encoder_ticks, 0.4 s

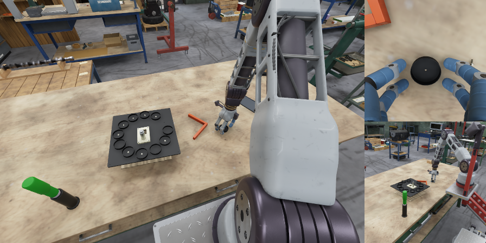R joints 26 53 109 0 18 40, 712 -230 20, 0 0 -100, 40 -92 0, 57, tips 19 -37 147, 18 37 146, -18 36 146, -18 -37 146. Torso joints 475. Base. Head -18 48. Camera 254 166 684, 64 -21 -74, -31 -95 0
2348,2652,3287,2047,2253,2501,57,19,-37,147,18,37,146,-18,36,146,-18,-37,146,475,0,0,2048,1843,2594

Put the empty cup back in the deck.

2348,2660,3284,2047,2248,2501,58,19,-37,146,18,37,147,-18,37,146,-18,-37,146,475,0,0,2048,1845,2594
